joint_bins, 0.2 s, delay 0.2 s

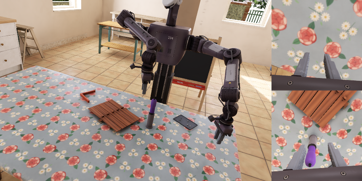R joints 115 5 -118 84 -67 28 55, 508 2 256, 0 0 -100, -92 -40 0, 48. L joints 95 49 -130 58 -60 21 -144, 546 484 104, 0 0 -100, -92 -39 0, 31. Torso joints 763. Base. Camera 1495 277 781, -84 -28 -46, -37 92 12

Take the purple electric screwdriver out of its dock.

133 119 119 127 141 134 87 131 127 128 128 128 129 128 128 71 129 128 128 128
